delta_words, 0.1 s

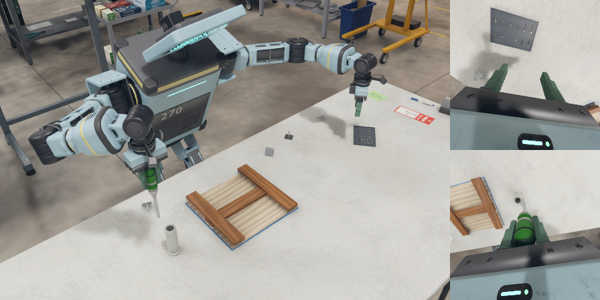R -250 790 908, 0 100 0, -79 0 -62, 31. L 523 950 1516, 0 100 -1, -24 -1 -97, 68. Base. Camera 1122, -3 60 80, 100 4 0

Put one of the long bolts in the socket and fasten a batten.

R right 0 close 31 L right 0 B500530500
